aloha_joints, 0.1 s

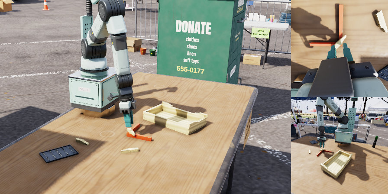R joints 42 45 8 132 9 -2 -56, 309 -220 71, 13 2 -99, 17 -98 0, 26. Camera 987 -1631 770, -37 87 -34, 92 39 2
[0.731, 0.789, 0.139, 2.297, 0.165, -0.031, -0.979, 0.27]

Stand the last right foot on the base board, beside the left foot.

[0.831, 0.809, 0.209, 2.280, 0.002, -0.004, -1.122, 0.27]
